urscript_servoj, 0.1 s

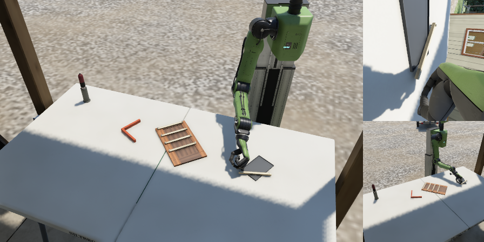R joints 14 13 77 -34 -62, 625 -328 42, 48 -69 -54, 75 65 -17, 0, tips 17 39 106, 19 52 108, 7 44 68, -10 41 61. Torso joints 733. Base. Camera 1631 -554 1197, -76 -2 -65, -2 100 -1
servoj([0.2411, 0.2223, 1.3419, -0.5969, -1.0818])
rq_move(255)
set_thumb([0.017, 0.039, 0.106])
set_index([0.019, 0.052, 0.108])
set_middle([0.007, 0.044, 0.068])
set_ring([-0.010, 0.041, 0.061])
set_torso([0.733])
set_base([0.000, 0.000, 0.0000])

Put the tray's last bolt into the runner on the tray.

servoj([0.2809, 0.1705, 1.3002, -0.6113, -1.1487])
set_thumb([0.017, 0.041, 0.105])
set_index([0.020, 0.049, 0.106])
set_middle([0.007, 0.044, 0.069])
set_base([0.000, 0.000, -0.0005])
